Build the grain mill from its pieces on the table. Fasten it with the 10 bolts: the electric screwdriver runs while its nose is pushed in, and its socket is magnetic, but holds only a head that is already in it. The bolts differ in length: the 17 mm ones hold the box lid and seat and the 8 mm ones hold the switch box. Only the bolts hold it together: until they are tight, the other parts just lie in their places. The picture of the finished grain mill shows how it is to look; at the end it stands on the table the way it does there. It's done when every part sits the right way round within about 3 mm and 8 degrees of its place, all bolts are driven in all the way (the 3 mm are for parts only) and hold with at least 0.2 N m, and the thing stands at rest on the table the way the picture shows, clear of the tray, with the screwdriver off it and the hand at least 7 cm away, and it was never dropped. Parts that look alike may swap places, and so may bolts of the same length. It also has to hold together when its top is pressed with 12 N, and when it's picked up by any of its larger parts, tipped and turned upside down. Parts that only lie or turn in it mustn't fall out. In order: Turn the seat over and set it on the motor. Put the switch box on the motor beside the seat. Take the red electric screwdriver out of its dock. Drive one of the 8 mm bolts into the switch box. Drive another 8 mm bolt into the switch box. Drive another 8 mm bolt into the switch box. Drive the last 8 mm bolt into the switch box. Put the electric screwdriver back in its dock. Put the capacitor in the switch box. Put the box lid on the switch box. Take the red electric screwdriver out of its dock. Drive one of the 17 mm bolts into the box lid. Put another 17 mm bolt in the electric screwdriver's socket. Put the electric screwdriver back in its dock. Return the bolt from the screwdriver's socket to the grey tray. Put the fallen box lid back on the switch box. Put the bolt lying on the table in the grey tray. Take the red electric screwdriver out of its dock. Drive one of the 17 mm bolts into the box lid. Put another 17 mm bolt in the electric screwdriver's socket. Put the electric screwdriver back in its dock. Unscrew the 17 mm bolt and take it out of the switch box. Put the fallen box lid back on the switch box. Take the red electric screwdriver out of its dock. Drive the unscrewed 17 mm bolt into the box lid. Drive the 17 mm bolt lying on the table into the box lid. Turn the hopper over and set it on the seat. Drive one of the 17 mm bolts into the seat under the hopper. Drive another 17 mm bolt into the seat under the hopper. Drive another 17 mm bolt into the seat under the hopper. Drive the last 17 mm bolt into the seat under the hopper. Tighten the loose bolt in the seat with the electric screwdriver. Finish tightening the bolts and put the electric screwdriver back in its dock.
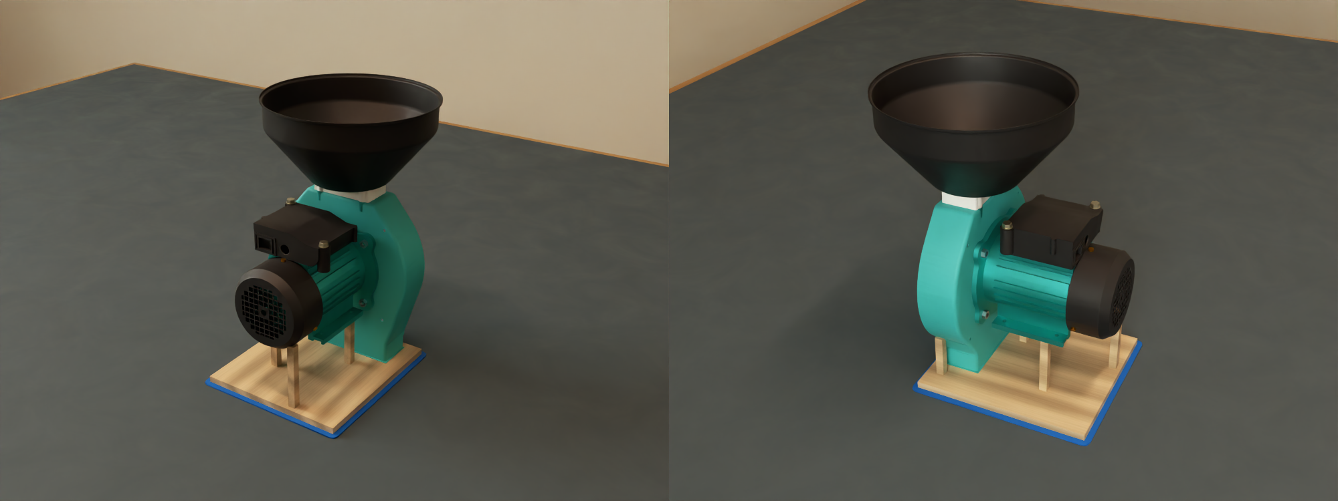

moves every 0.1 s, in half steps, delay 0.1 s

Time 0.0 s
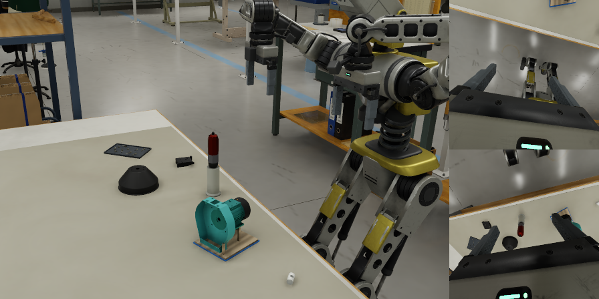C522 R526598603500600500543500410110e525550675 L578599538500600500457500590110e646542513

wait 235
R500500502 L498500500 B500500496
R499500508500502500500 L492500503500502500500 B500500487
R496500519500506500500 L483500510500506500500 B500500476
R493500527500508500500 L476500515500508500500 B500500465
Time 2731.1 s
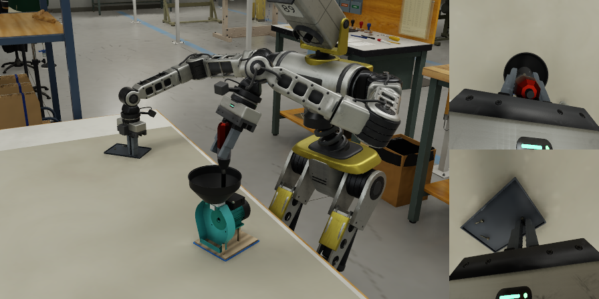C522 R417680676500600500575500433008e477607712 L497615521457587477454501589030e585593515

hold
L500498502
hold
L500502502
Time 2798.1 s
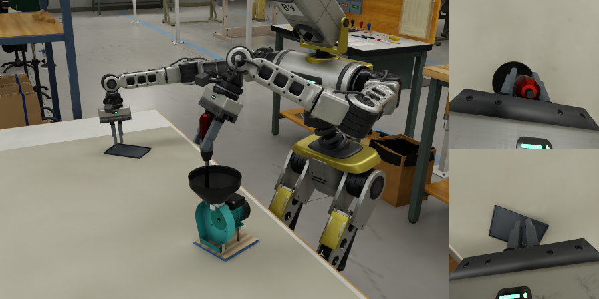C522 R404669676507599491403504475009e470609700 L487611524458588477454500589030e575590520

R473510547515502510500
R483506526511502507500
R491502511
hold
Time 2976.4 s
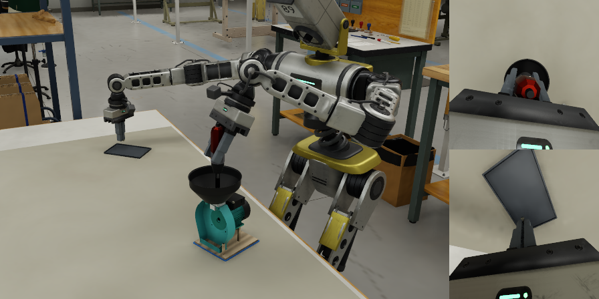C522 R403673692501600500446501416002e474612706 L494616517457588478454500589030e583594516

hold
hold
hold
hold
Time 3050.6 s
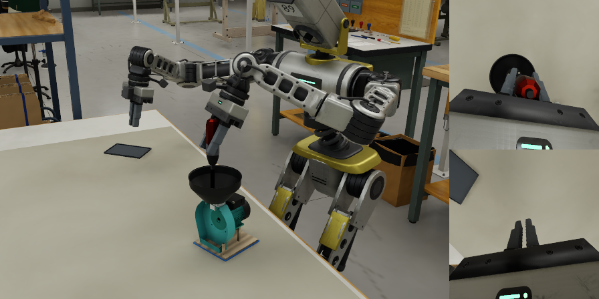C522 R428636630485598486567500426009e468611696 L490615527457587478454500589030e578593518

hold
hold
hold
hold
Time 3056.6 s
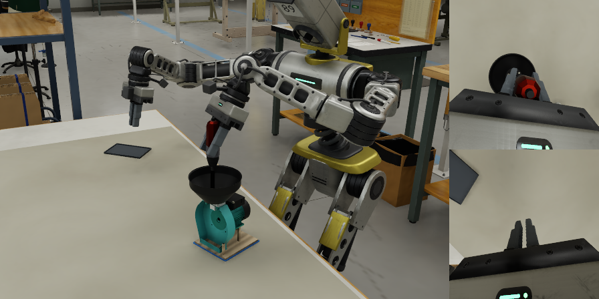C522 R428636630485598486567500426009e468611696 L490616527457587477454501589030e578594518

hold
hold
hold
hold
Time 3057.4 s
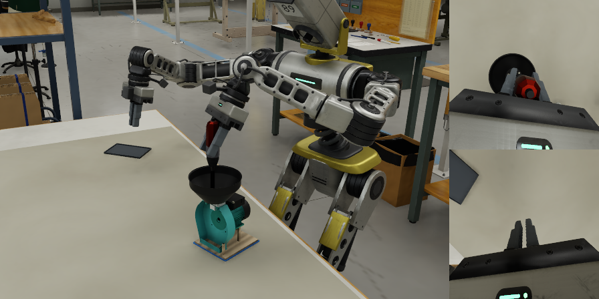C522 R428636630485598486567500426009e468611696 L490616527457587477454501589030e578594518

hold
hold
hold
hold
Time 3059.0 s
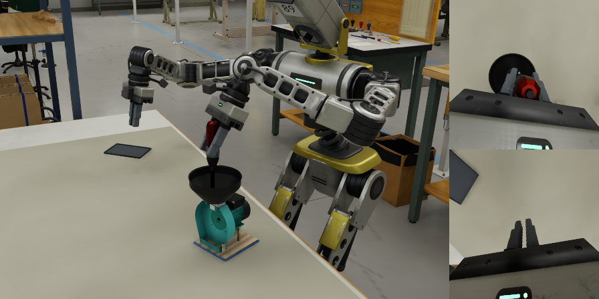C522 R428636630485598486567500426009e468611696 L490616527457587477454501589030e578594518

L500510500
hold
L500510500
hold
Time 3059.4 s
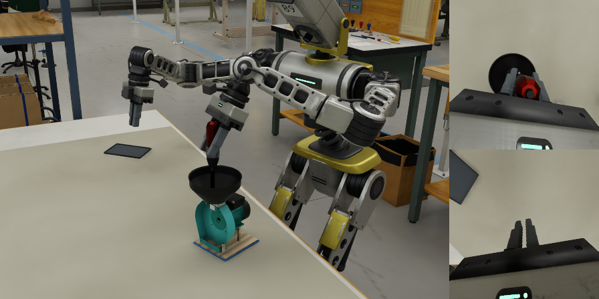C522 R428636630485598486567500426009e468611696 L490616527457587477454501589030e578594518

L500510498
hold
hold
L500510500
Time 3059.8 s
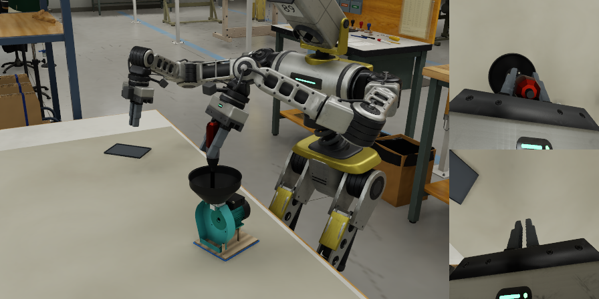C522 R428636630485598486567500426009e468611696 L490617527457587477454500589030e578594518

hold
hold
hold
hold
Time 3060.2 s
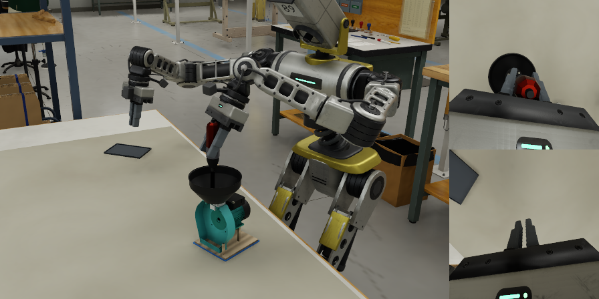C522 R428636630485598486567500426009e468611696 L490617527457587477454500589030e578594518

L500510500
hold
hold
hold
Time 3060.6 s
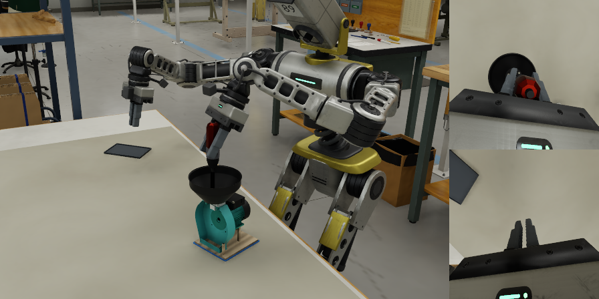C522 R428636630485598486567500426009e468611696 L490617527457587477454501589030e578594518

hold
hold
hold
hold
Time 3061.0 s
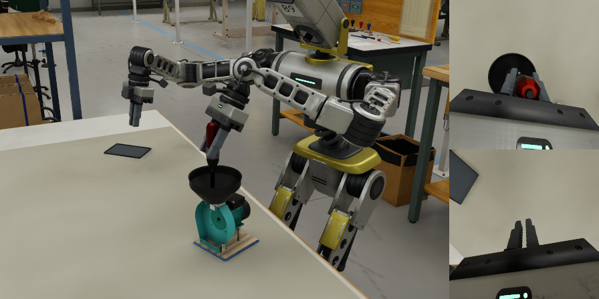C522 R428636630485598486567500426009e468611696 L490617527457587477454500589030e578594518

hold
hold
hold
hold
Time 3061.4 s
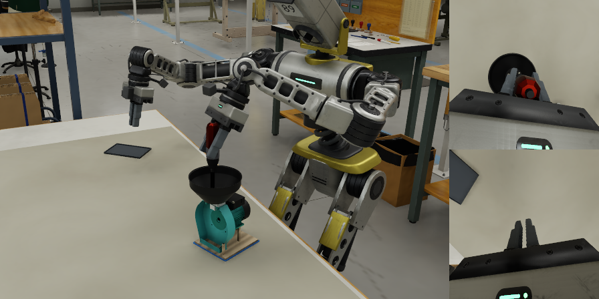C522 R428636630485598486567500426009e468611696 L490617527457587477454501589030e578594518

hold
hold
hold
hold
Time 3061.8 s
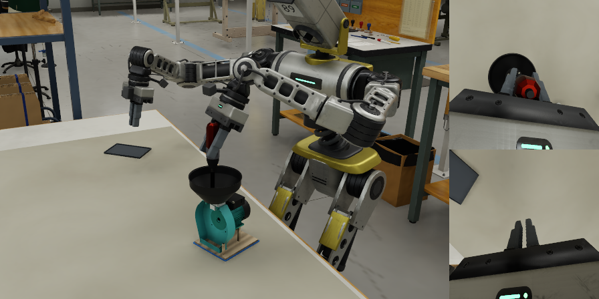C522 R428636630485598486567500426009e468611696 L490617527457587477454501589030e578594518

hold
hold
hold
hold
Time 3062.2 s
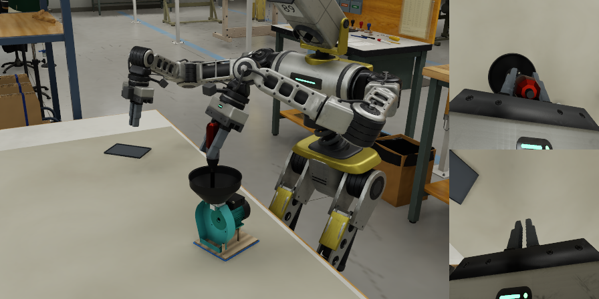C522 R428636630485598486567500426009e468611696 L490617527457587477454501589030e578594518

hold
hold
hold
hold
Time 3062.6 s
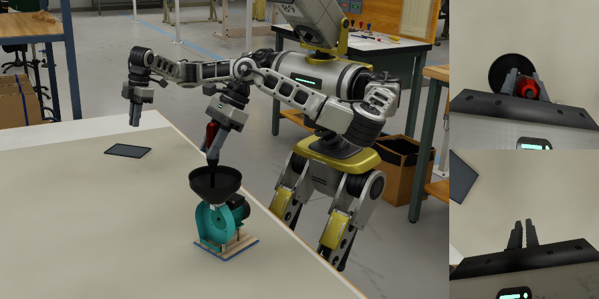C522 R428636630485598486567500426009e468611696 L490617527457587477454501589030e578594518

hold
hold
hold
hold
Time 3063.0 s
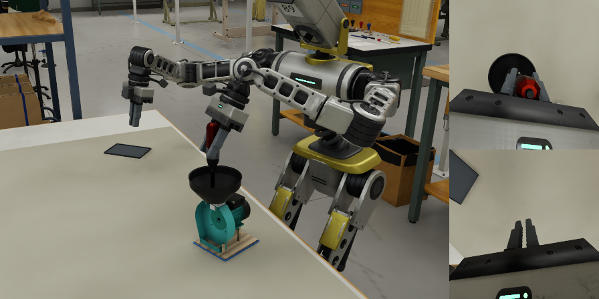C522 R428636630485598486567500426009e468611696 L490617527457587477454501589030e578594518

hold
hold
hold
hold
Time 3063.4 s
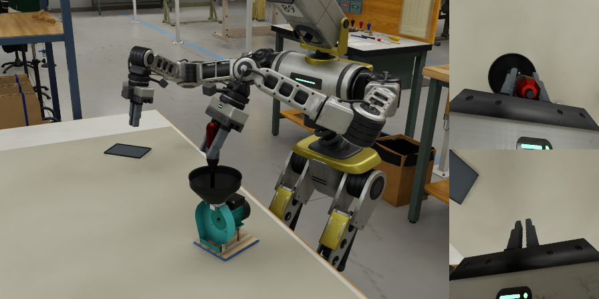C522 R428636630485598486567500426009e468611696 L490617527457587477454501589030e578594518

hold
hold
hold
hold
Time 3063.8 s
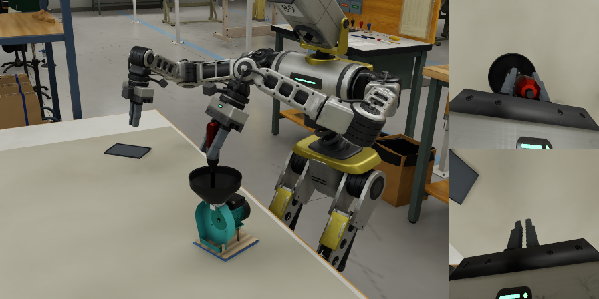C522 R428636630485598486567500426009e468611696 L490617527457587477454501589030e578594518

hold
hold
hold
hold
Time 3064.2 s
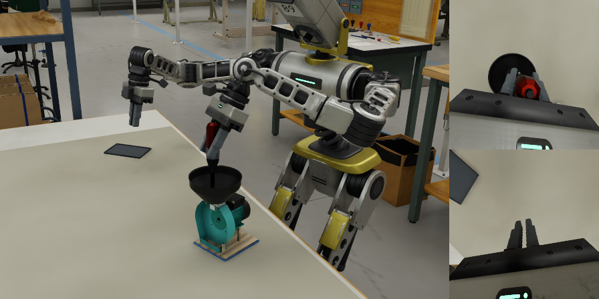C522 R428636630485598486567500426009e468611696 L490617527457587477454501589030e578594518

hold
hold
hold
hold
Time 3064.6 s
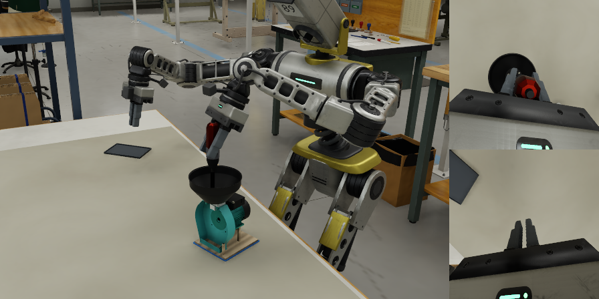C522 R428636630485598486567500426009e468611696 L490617527457587477454501589030e578594518

hold
hold
hold
hold
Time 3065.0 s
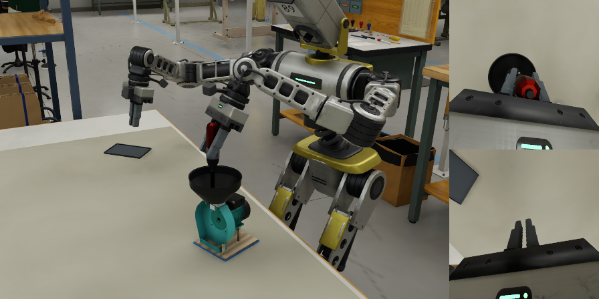C522 R428636630485598486567500426009e468611696 L490617527457587477454501589030e578594518

hold
hold
hold
hold
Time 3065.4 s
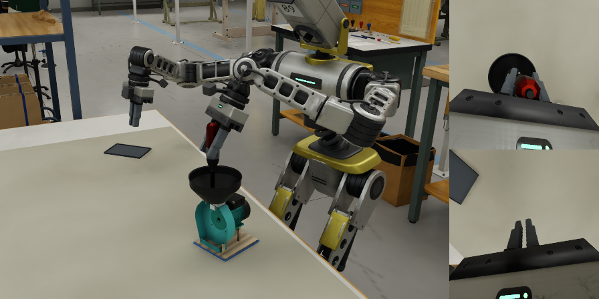C522 R428636630485598486567500426009e468611696 L490617527457587477454501589030e578594518

hold
hold
hold
hold
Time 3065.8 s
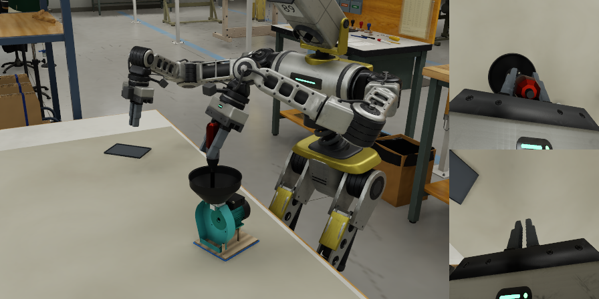C522 R428636630485598486567500426009e468611696 L490617527457587477454501589030e578594518

hold
hold
hold
hold
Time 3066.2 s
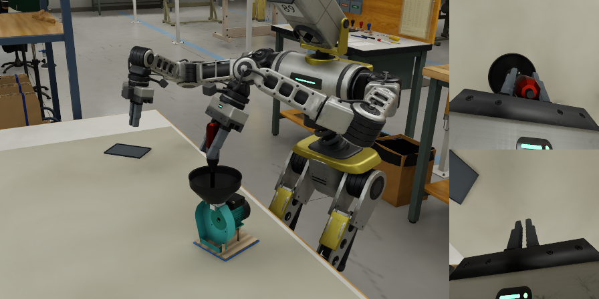C522 R428636630485598486567500426009e468611696 L490617527457587477454501589030e578594518

hold
hold
hold
hold
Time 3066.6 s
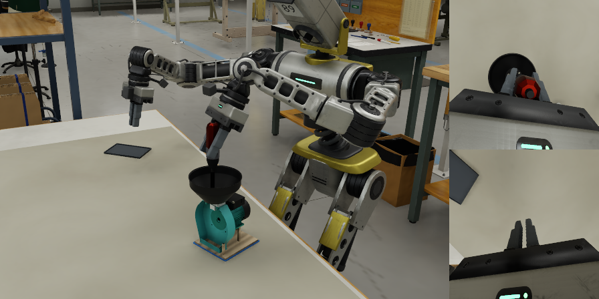C522 R428636630485598486567500426009e468611696 L490617527457587477454501589030e578594518

hold
hold
hold
hold
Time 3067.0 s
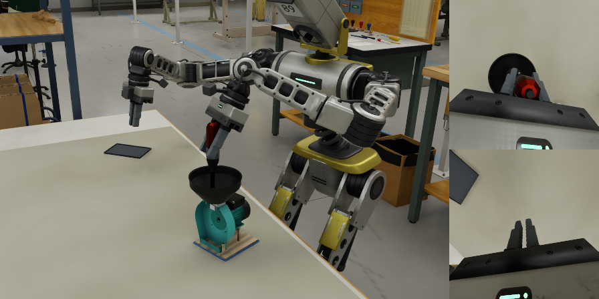C522 R428636630485598486567500426009e468611696 L490617527457587477454501589030e578594518

hold
hold
hold
hold
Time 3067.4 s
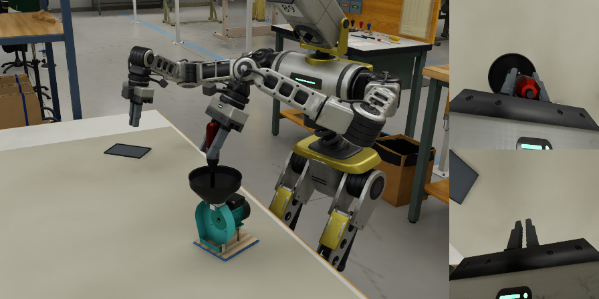C522 R428636630485598486567500426009e468611696 L490617527457587477454501589030e578594518

hold
hold
hold
hold
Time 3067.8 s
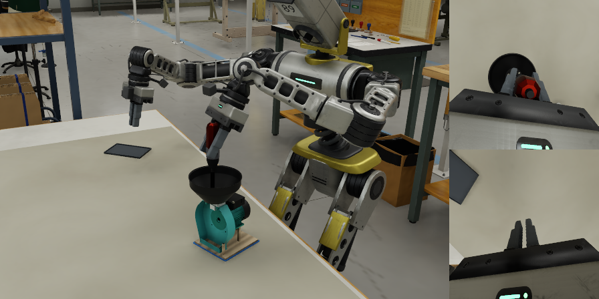C522 R428636630485598486567500426009e468611696 L490617527457587477454501589030e578594518

hold
hold
hold
hold
